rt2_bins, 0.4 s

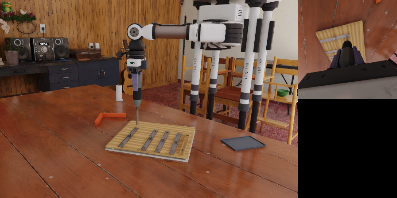R 735 -106 211, -1 1 -100, -92 -39 0, 34. Base. Camera 1497 557 439, -76 -60 -27, -62 78 2

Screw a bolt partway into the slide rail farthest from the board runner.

0 131 119 128 128 128 128 255 128 128 128
